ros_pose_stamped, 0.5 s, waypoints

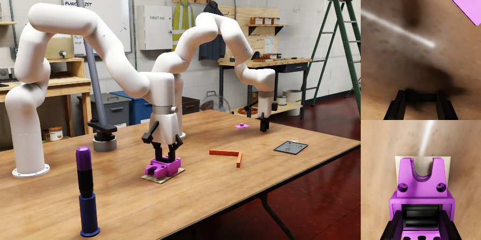R 403 24 74, 0 0 -100, -96 -27 0, 48. L 301 732 31, 0 0 -100, -40 92 0, 42. Camera 1303 -649 472, -75 62 -24, 64 77 -2
right_pose: {position: {x: 0.4034, y: 0.0241, z: 0.0742}, orientation: {x: 0.798, y: -0.603, z: 0.001, w: 0.001}}
right_gripper: {position: 0.0481}
left_pose: {position: {x: 0.3009, y: 0.7323, z: 0.0313}, orientation: {x: 0.202, y: -0.979, z: 0.001, w: 0.002}}
left_gripper: {position: 0.0417}

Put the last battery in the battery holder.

right_pose: {position: {x: 0.4030, y: 0.0235, z: 0.0866}, orientation: {x: 0.805, y: -0.594, z: 0.001, w: 0.001}}
right_gripper: {position: 0.0452}
left_pose: {position: {x: 0.3009, y: 0.7308, z: 0.0417}, orientation: {x: 0.194, y: -0.981, z: 0.001, w: 0.002}}
left_gripper: {position: 0.0320}
